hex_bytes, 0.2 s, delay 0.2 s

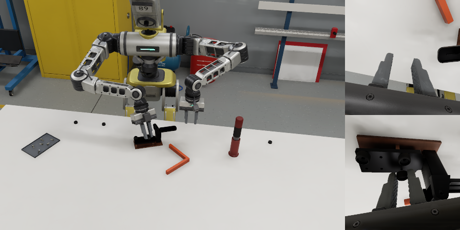R -92 1000 1208, 23 91 -36, 83 1 55, 18. L 109 943 1253, 0 100 0, -99 0 11, 32. Base. Camera 1055, 1 59 81, 100 -2 0

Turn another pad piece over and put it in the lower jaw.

8148058427FA7CA803EB1800800800800800800B62800800800
